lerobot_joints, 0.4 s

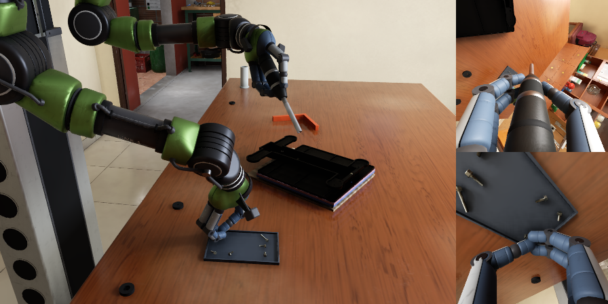R joints -13 -7 78 36 -54 128, 365 -91 11, -22 4 -97, -61 -78 11, 0, tips 0 -4 128, 12 3 130, -12 4 130. L joints 11 -21 114 86 -56 103, 461 106 280, 46 -59 -67, 56 -40 73, 20, tips 0 19 145, 12 -19 146, -12 -16 145. Torso joints 783. Base. Camera 518 -727 511, -18 89 -42, 98 20 -2
{"right_j1.pos": -12.7, "right_j2.pos": -7.5, "right_j3.pos": 77.5, "right_j4.pos": 36.0, "right_j5.pos": -53.6, "right_j6.pos": 127.8, "right_grip.pos": 0, "right_thumb_x.pos": 0.0, "right_thumb_y.pos": -3.8, "right_thumb_z.pos": 127.6, "right_index_x.pos": 11.5, "right_index_y.pos": 3.3, "right_index_z.pos": 129.9, "right_middle_x.pos": -11.5, "right_middle_y.pos": 4.0, "right_middle_z.pos": 129.8, "left_j1.pos": 10.7, "left_j2.pos": -21.2, "left_j3.pos": 113.5, "left_j4.pos": 85.6, "left_j5.pos": -55.6, "left_j6.pos": 102.7, "left_grip.pos": 16, "left_thumb_x.pos": 0.0, "left_thumb_y.pos": 19.2, "left_thumb_z.pos": 145.1, "left_index_x.pos": 11.5, "left_index_y.pos": -19.3, "left_index_z.pos": 145.5, "left_middle_x.pos": -11.5, "left_middle_y.pos": -16.1, "left_middle_z.pos": 145.4, "t1.pos": 783.3, "forward.pos": 0.0, "left.pos": 0.0, "turn_left.pos": 0.0}

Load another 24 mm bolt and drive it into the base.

{"right_j1.pos": -12.7, "right_j2.pos": -8.6, "right_j3.pos": 81.9, "right_j4.pos": 34.7, "right_j5.pos": -56.3, "right_j6.pos": 130.1, "right_grip.pos": 0, "right_thumb_x.pos": 0.0, "right_thumb_y.pos": -1.9, "right_thumb_z.pos": 127.6, "right_index_x.pos": 11.5, "right_index_y.pos": 2.1, "right_index_z.pos": 128.5, "right_middle_x.pos": -11.5, "right_middle_y.pos": 2.1, "right_middle_z.pos": 128.5, "left_j1.pos": 10.8, "left_j2.pos": -21.3, "left_j3.pos": 113.7, "left_j4.pos": 85.5, "left_j5.pos": -55.7, "left_j6.pos": 102.9, "left_grip.pos": 4, "left_thumb_x.pos": 0.0, "left_thumb_y.pos": -12.6, "left_thumb_z.pos": 129.0, "left_index_x.pos": 11.5, "left_index_y.pos": 7.8, "left_index_z.pos": 132.6, "left_middle_x.pos": -11.5, "left_middle_y.pos": 5.9, "left_middle_z.pos": 135.2, "t1.pos": 783.4, "forward.pos": 0.0, "left.pos": 0.2, "turn_left.pos": 0.0}
